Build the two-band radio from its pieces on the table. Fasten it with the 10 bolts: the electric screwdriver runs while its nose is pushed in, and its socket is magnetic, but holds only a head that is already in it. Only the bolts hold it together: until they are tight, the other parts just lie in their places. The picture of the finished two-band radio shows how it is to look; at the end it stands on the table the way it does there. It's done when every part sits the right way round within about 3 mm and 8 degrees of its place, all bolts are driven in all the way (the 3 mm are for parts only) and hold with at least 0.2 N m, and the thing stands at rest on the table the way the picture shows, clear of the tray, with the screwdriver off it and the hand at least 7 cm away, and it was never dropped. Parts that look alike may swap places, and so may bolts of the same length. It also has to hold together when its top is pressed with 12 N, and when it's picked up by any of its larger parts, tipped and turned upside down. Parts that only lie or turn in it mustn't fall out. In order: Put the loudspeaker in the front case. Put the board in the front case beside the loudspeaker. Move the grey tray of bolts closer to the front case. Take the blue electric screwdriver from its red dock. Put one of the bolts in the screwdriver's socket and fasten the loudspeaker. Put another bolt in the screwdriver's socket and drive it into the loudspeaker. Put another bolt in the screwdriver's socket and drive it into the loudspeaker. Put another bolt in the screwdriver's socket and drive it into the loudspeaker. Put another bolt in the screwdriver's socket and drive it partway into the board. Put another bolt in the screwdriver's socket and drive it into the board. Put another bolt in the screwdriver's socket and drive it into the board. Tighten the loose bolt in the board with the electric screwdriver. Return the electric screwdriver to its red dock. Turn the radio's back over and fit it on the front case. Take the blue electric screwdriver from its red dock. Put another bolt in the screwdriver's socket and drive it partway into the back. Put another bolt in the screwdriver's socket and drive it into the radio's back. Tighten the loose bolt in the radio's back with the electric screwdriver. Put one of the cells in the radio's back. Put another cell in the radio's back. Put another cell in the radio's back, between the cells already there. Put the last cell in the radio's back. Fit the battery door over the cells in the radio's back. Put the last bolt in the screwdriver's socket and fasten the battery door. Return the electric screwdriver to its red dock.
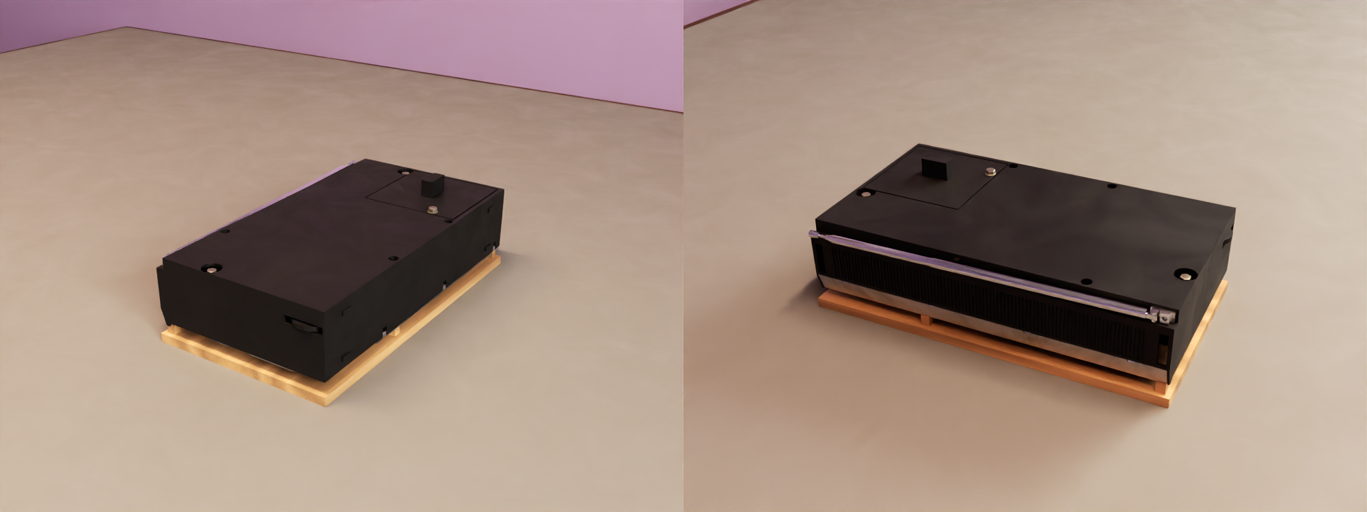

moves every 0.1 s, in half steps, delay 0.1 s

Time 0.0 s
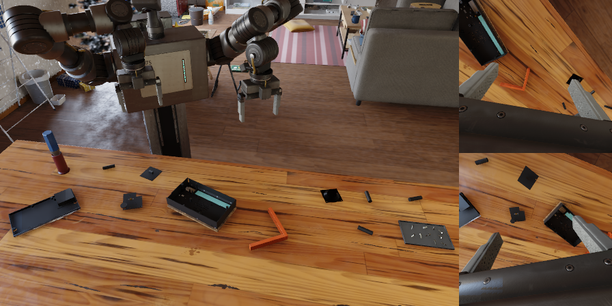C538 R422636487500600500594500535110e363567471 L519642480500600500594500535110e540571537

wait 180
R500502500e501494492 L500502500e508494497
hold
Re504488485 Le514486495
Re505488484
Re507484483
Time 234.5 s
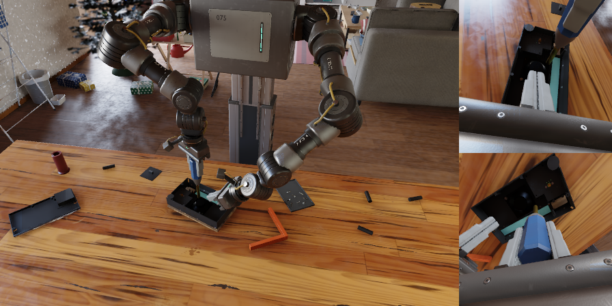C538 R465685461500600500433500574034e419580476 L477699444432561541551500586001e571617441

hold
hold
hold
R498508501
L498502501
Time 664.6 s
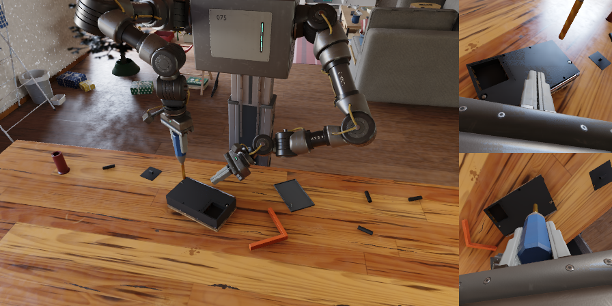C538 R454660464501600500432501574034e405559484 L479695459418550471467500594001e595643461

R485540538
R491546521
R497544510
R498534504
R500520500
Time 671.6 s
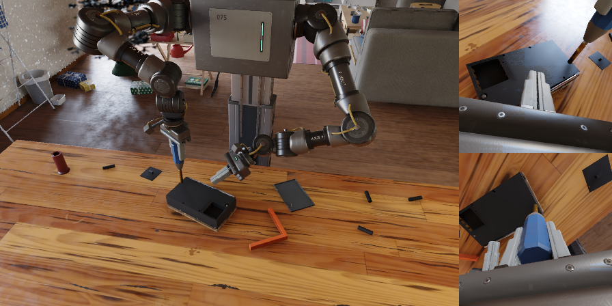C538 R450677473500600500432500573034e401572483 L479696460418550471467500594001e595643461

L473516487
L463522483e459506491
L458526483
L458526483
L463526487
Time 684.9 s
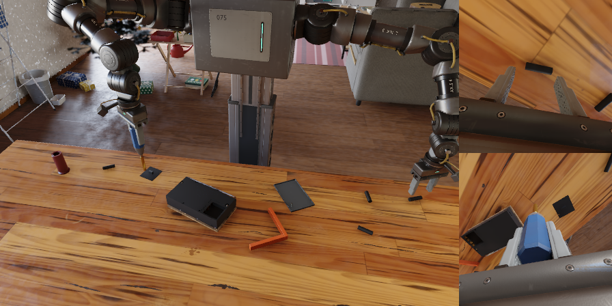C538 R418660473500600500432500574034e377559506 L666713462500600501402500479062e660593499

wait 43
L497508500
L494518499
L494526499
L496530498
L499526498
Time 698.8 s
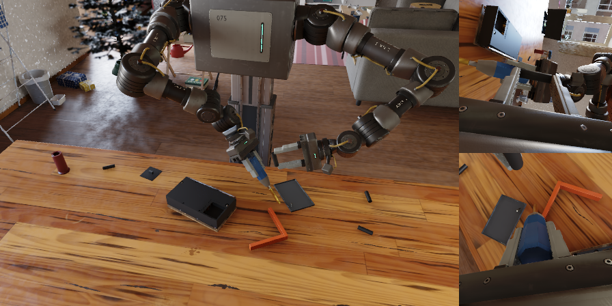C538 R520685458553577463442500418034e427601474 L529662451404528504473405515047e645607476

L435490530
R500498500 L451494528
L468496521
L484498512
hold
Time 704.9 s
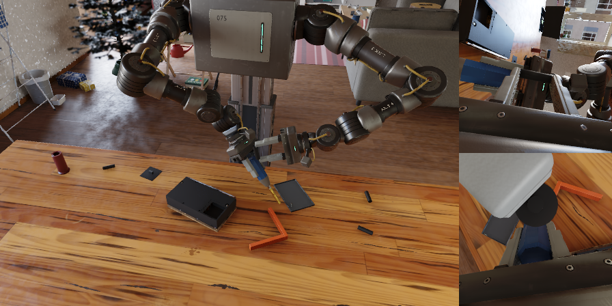C538 R520685458553577463442500418034e427601474 L517660456404527504474405515047e638612470

L531508428496502488500
L492512417490504463500
L450514415483508439500
L425516421479512424500
L416522432478514419500e335422372
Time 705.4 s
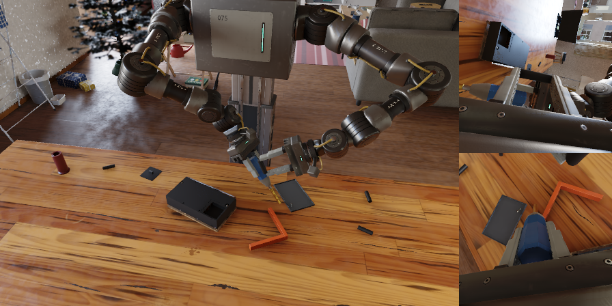C538 R520685458552577463442500418034e427601474 L519663440412547504455413522047e633606462

L414536454480516421500
L416552477482516424500
L424568501485516432500
L427578519489516437500
L430582529491516440500
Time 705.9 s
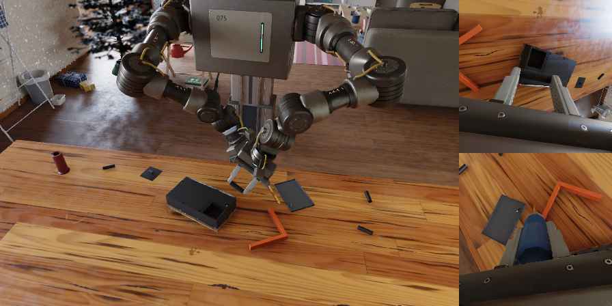C538 R520685458553577463442500418034e427601474 L499673429457590503418460541047e586591438

L432580532493514446500
L438580530494512455500
L447580526496510468500
L462576520
L478568511499502496500
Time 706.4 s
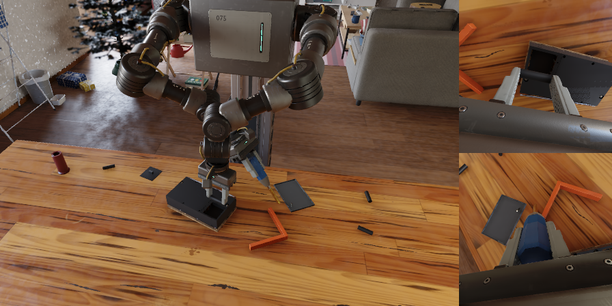C538 R520685458553577463442500418034e427601474 L483693435498600501415498552047e538596443

L494554505
L498536501
L500518503
hold
hold
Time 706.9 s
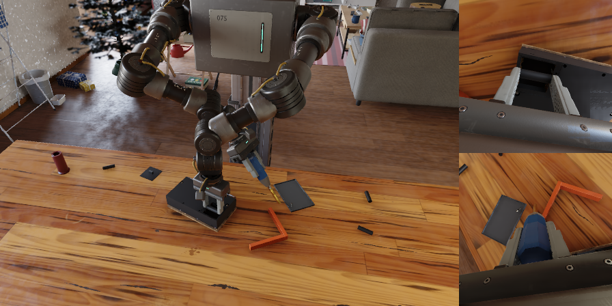C538 R520685458553577463442500418034e427601474 L480705436500600500415500553047e531604447

hold
hold
hold
hold
hold
hold
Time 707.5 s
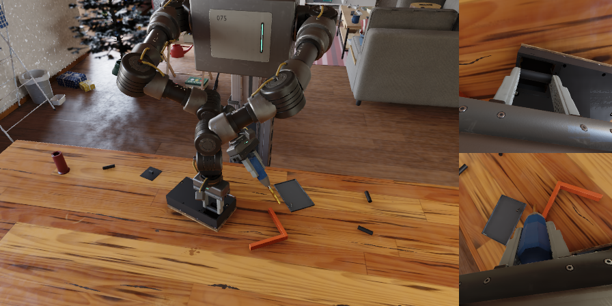C538 R520685458553577463442500418034e427601474 L480705437500600500415500553047e531604447

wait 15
L499500498
hold
L500502500
L501506502
L503508500
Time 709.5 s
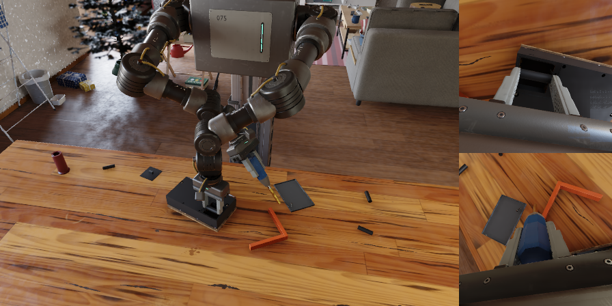C538 R520685458553577463442500418034e427601474 L480705437500600500415500553047e531604447

L500508500
L500508500
L500508503
hold
hold
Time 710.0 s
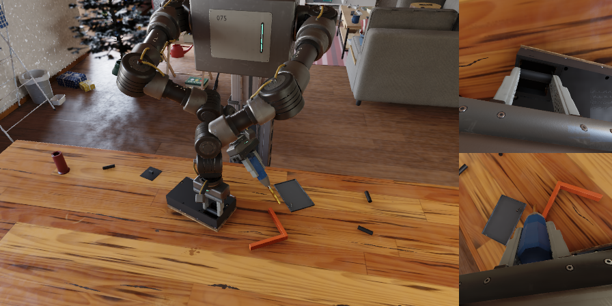C538 R520685458553577463442500418034e427601474 L480707437500600500415500553047e531606448

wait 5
L500500500
hold
hold
hold
hold
L500498500499500498514
L500498500499500498511
hold
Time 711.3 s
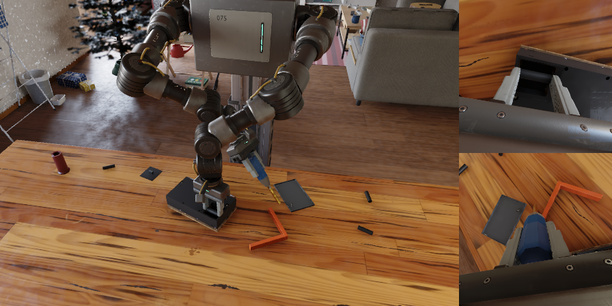C538 R520685458553577463442500418034e427601474 L480707437500600500415500553047e530606448

hold
hold
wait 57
L500488500
L502472499
L515450494e523456481
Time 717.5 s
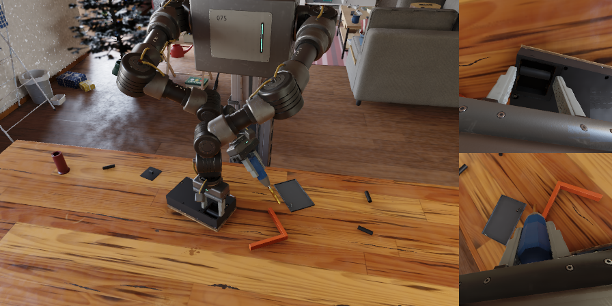C538 R520685458553577463442500418034e427601474 L480706436501600500415501553058e530605448

L535434490
L565446477500502500500
L591472466
L608496461
L609502460
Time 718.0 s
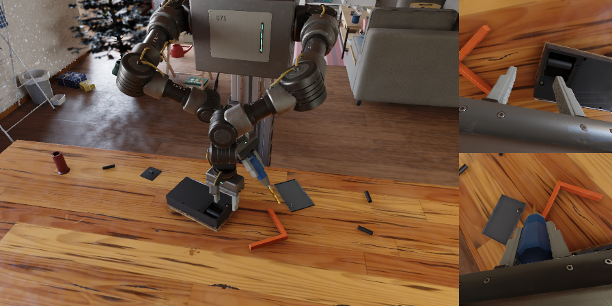C538 R520684458553577463442500418034e427601474 L494695431500600499415501553058e543595441

L608504461500502500500
L606506462
L610508464500502500500
L611508466500502500500
L612506473e590488501
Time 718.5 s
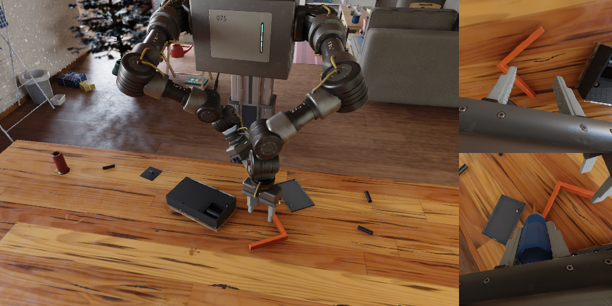C538 R520685458553577463442500418034e427601474 L524697421500600499416500555058e572594437

L614504479502502499504
L612504488
L611506493500502500500
L613506499
L616504503500502500500
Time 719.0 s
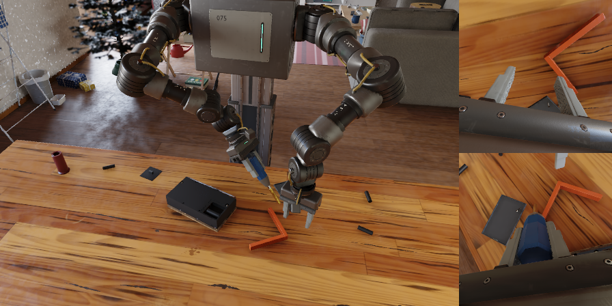C538 R520685458553577463442500418034e427601474 L549698417500600500417500556062e590592439

L615504508e596502534
L611504510500502500500
L615506515500502500500
L616508517
L616508520500502500500
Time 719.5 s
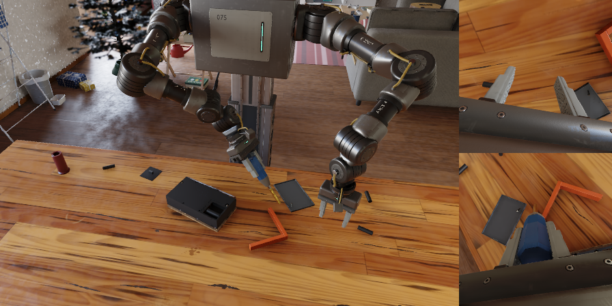C538 R520685458553577463442500418034e427601474 L578700420500600500418500557062e614591447

L614510521500502500500e583512556
L610514522500502500500
L600522519
L574534513
L546548509
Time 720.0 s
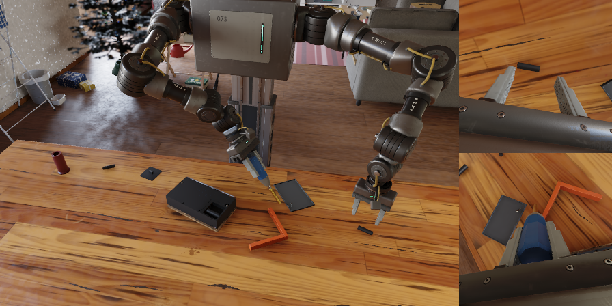C538 R520684458553577463442500418034e427601474 L605704424500600500419500558062e633593460

L521548505
L507538503
L501522502
hold
hold
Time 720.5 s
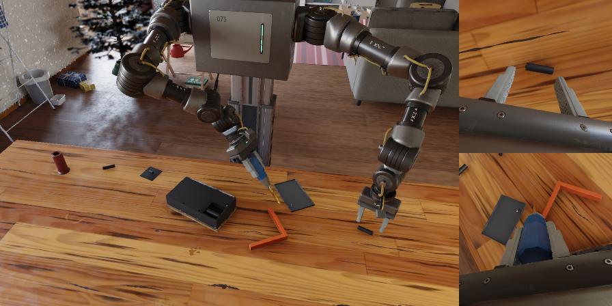C538 R520685458553577463442500418034e427601474 L609713425500600500419500558062e633599461

hold
hold
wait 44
L498500501
L495504504500498500500
L491512504500494500500
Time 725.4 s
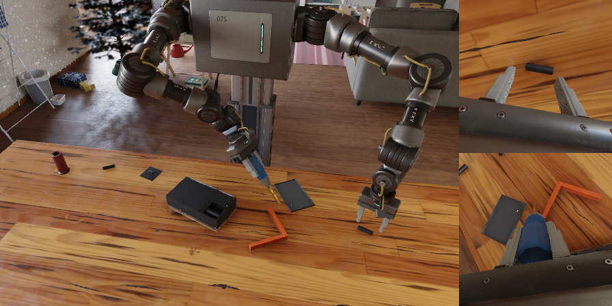C538 R520685458553577463442500418034e427601474 L609713425500600500419500558062e633599461

L491522504
L491528501500496500500
L496526501
L498520501
hold
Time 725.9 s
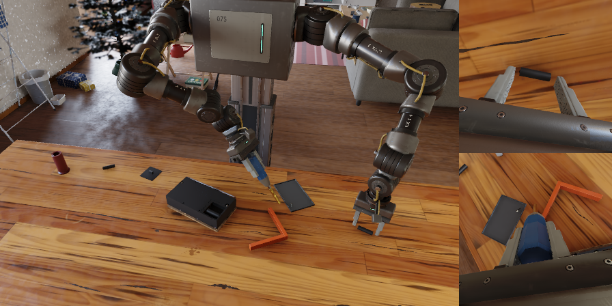C538 R520685458553577463442500418034e427601474 L607719426500600500417500556062e630603459

hold
hold
L500500500500500500460
L500500500500500500460
L498500501500500500460
L500498503500500500460
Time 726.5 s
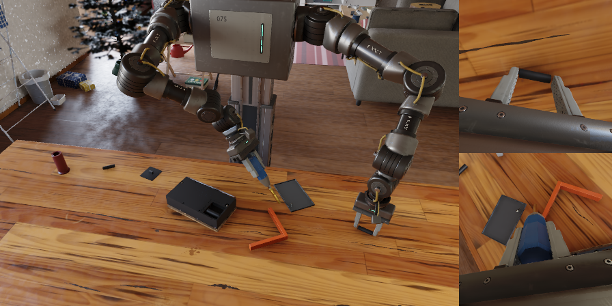C538 R520685458553577463442500418034e427601474 L607720426500600500417500556048e630603459

L501498502500500500490
L500500500500500500490
L500500500500500500490
hold
hold
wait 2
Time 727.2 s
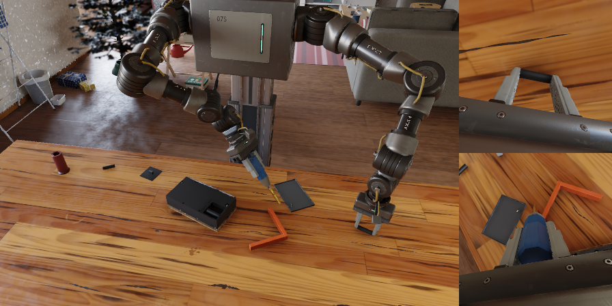C538 R520685458553577463442500418034e427601474 L607720426500600500417500556047e630603459

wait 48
R491498504500496500500 L498490501
R479496508501492502500 L498476501
R452496515501480502500 L491452501
R426496524500470503500 L481432504500498500500
R404498531500460503500 L455428506497482502500
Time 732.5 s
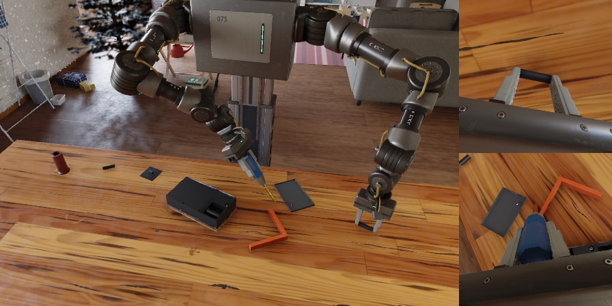C538 R514684460555578469450500413034e422600475 L606713426500600500417500556047e632601460

R393498533501456502500 L424438508494462509500
R391500534503454500500 L413456509492442516500
R390502533500454500500e400486553 L411470507491430521500e507496507
R399498534500454497500 L417476508493424525500
R405496532499458496500e425490550 L420476506496422528500
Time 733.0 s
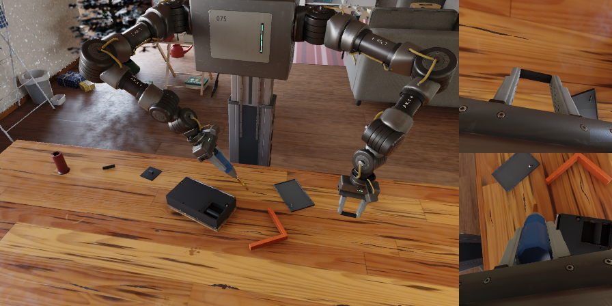C538 R488684469562578492486500401034e397595485 L588701428490599492402492517047e635596462

R423496524499468496500e442500542 L423476506500424530500
R446496517500478497500 L423476506501424532500
R471496508499486498500 L423474506502424533500
R488498504 L423476506505426534500e498510501
L423474509507426537500
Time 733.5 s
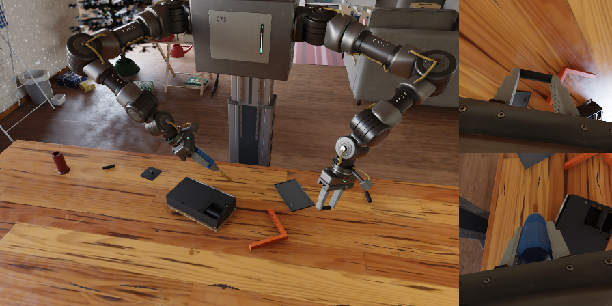C538 R474684473564577505508500400034e384593494 L569695429474594480417468454047e637599464

L422474512511428539500
L426474517512430541500
R500498500 L427474519515432541500
R500498500502500499500 L426474521517432544500e493520497
L426474524519434546500
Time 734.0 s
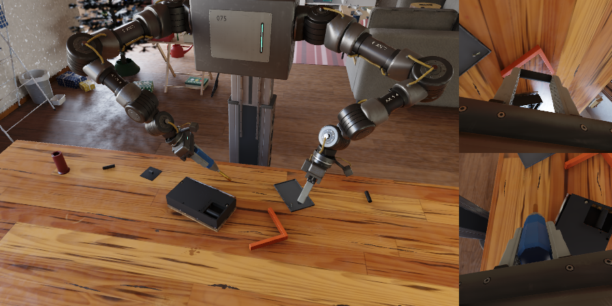C538 R474684474564577505508500400034e384593494 L550689433460586469473456415047e636603464

R500498500 L427474529521436546500
L428472530522438548500
L429472532525440551500
L432472532526444553500
L433472534529446553500
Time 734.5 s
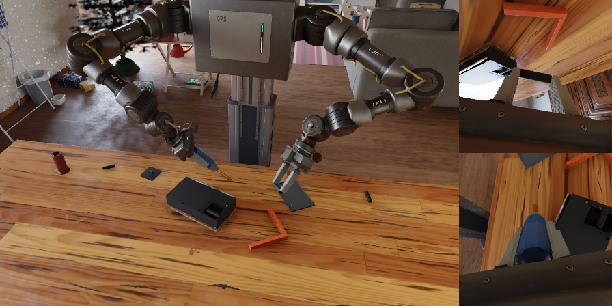C538 R474684474564577506508500400034e384593494 L532682440446574459537476410047e633611464

L436474534530446555500e481558511
L435472537531450556500
L438472540532452558500
L439470542534454557500
L437470543535458559500
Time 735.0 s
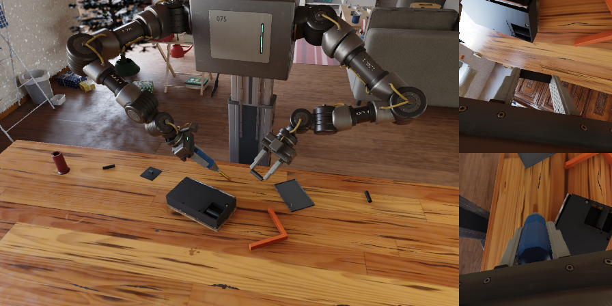C538 R474684473564577506508501400034e384593494 L516676449435558451572526436047e628626467

L439470542536460560500
L440470544537462562500
L439470545540464562500
L437470546540468562500
L432470547539472561500e416592581
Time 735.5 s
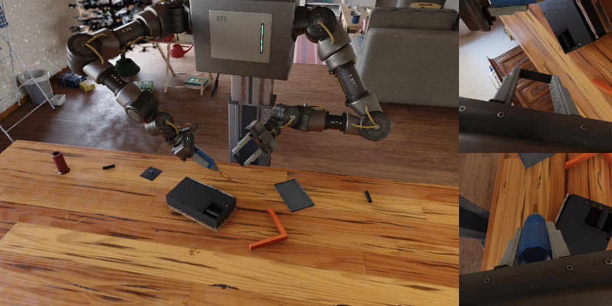C538 R474684474564577506508500400034e384593494 L499668461427539444556581482047e612658487

L426470549537476557500
L425474542525484541500
L426478531512492521500e403552553
L430482519
L433486509
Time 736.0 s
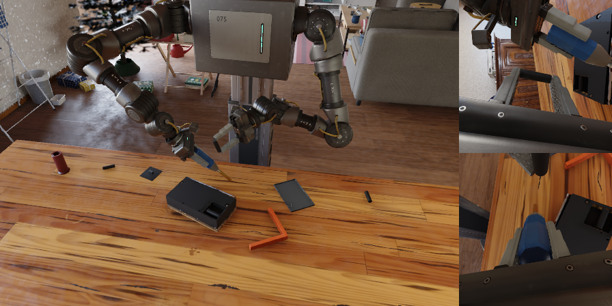C538 R474684474564577506508500400034e384593494 L481661470424527441530595505047e589674502

L447492502500500500500
L458494501e453504497
L477496499
L490498500
hold
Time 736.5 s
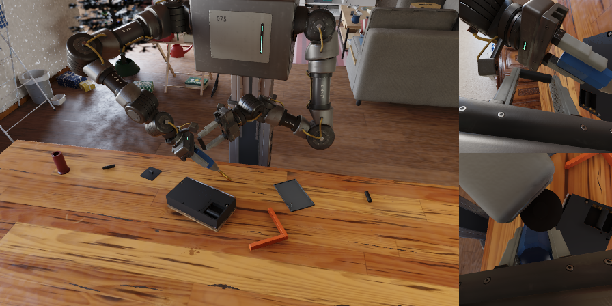C538 R474684474564576506508500400034e384593494 L472660470424527441530595505047e578675503

hold
hold
hold
L500500500
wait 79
R500496500 L501500502
R500490500 L507500503
R500480500 L515502504
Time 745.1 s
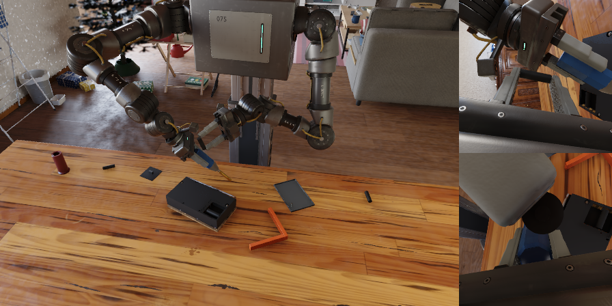C538 R474684473564577506508500400034e384593494 L472660470424527441530595505047e578675502

R500466500 L521502502
R500454500 L521502502
R500456500 L514502502
R500466500
R500482500
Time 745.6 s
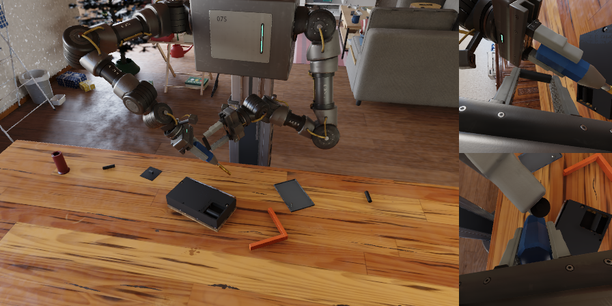C538 R474676473564577506508500400034e383588495 L476661470424527441530595505047e583675503

hold
hold
hold
hold
B501500500
B510500500
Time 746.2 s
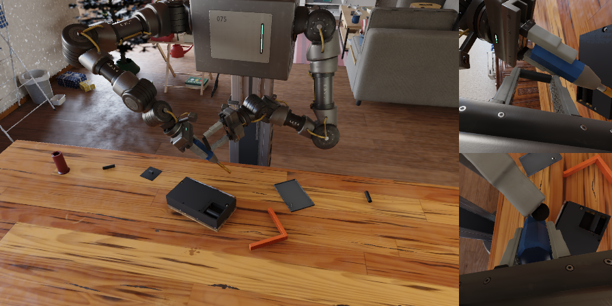C538 R474674473564577506508500400034e382586495 L476661470424527441530595505047e583675503

B524500500
B534500499
B534500499
B523500499
R500496507 L500496507
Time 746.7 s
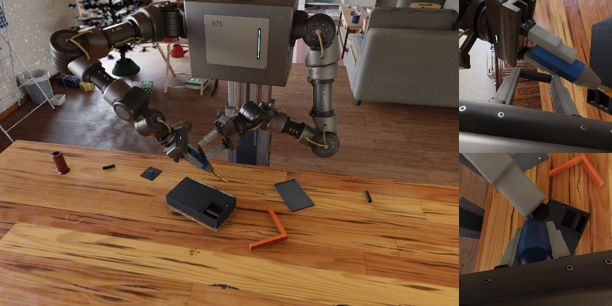C538 R469675458564576506508501400034e379586481 L472662455424528442531595506047e579675489

hold
R506490518 L507492520
R504494505
hold
hold
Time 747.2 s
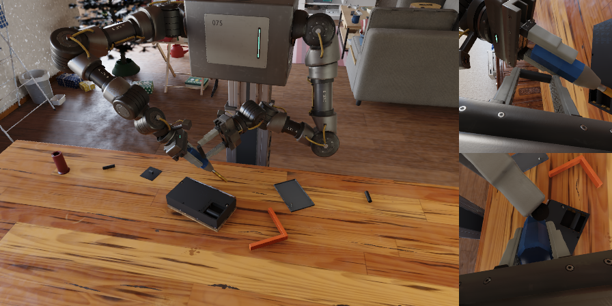C538 R470674461564577505508500400034e379586482 L472661458424527441530595505047e579675490

hold
hold
hold
hold
hold
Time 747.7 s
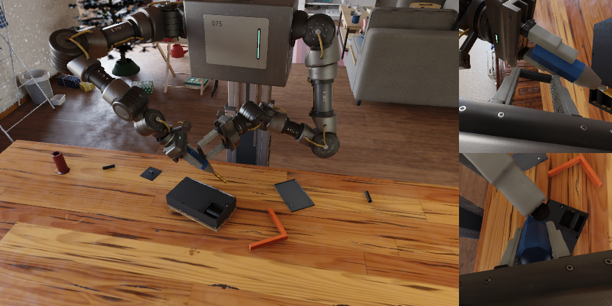C538 R470674460564577505508500400034e379586481 L472661457424527441530595505047e579675489

hold
hold
hold
hold
hold
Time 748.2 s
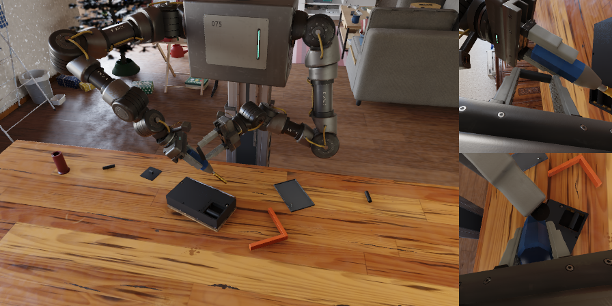C538 R470674460564577506508500400034e379587481 L472661457424527441530595505047e579675489

hold
hold
hold
hold
hold
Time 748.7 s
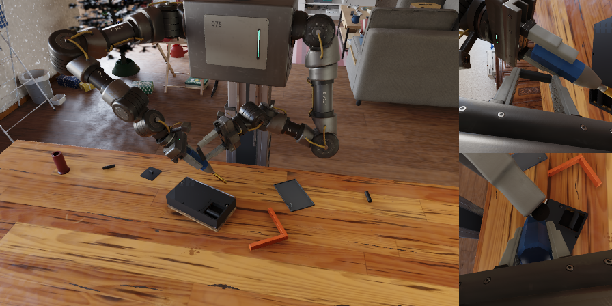C538 R470674460564577506508500400034e379587481 L472661457424527441530595505047e579675489

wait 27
R498498501500500500500
R488496501500500503500
R471492501500500510500 L498498501
R446486500499500518500 L487494507497504502500
R424482498497500527500 L473486514494510502500
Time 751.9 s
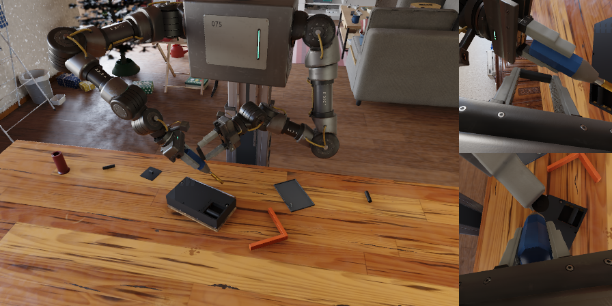C538 R465673460559581505508501400034e378583482 L471661457423527442530595504047e579675489

R404476498497500534500 L452476525489520505500
R394472498497500537500 L430466536484528509500
R389470497497500540500e488442524 L415460547479536512500e471470422
R389470497497500540500 L408460557477540512500
R387470498497500540500e489458523 L407470570479548508500
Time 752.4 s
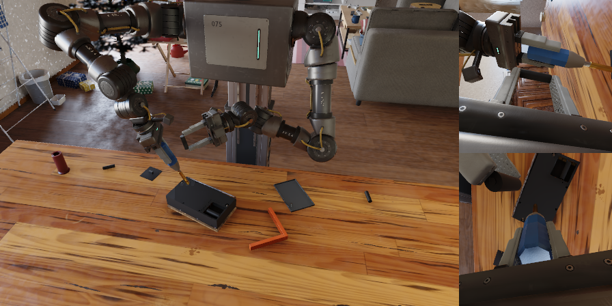C538 R439667459532595503508500400034e374568488 L454653466410513459521596484047e572670476

R390470498497500540500e492464520 L410486580480554502500
R399470497497500537500 L420510590480560492500
R413474496498500531500 L432534597481564484500e445420394
R436478497498500524500 L455564592484566472500
R458486501499500516500e500492503 L479592577486564461500
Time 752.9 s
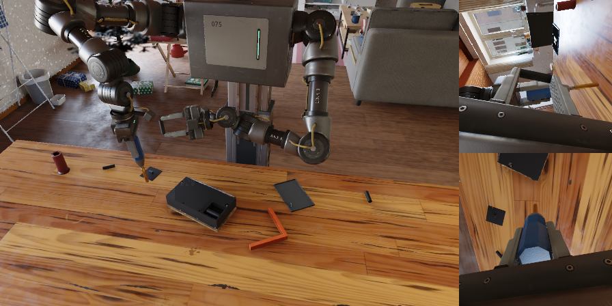C538 R417661459506600501507500400034e373561492 L436655486401514499514592462047e562659458

R480492502 L508612549487556448500
R494496502500500503500 L532616516488546442500e446396426
L551614482487536438500
L561600455487524438500
L570580437487512438500
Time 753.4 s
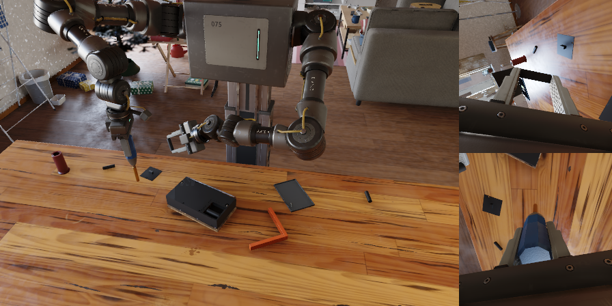C538 R413660459501600500508500400034e373560493 L441681492423556532533577445047e550636439

L575566426486504441500e466414467
L577552419484498445500
L579542415484496447500
L582530408484490447500e471430484
L581516407482486449500
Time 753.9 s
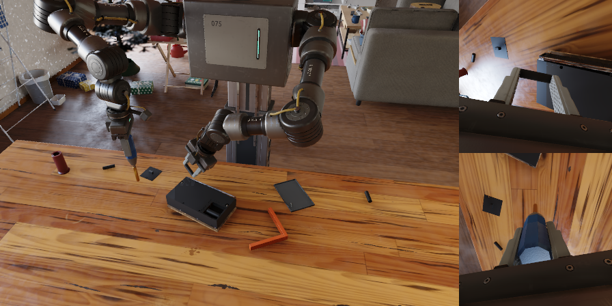C538 R414660459501600500508500400034e373560492 L460695473458587524562547437047e543617432

L578502404482482451500
L577494405480480452500
L572492405478478456500e466442500
L565500413479480461500
L549522435487488475500
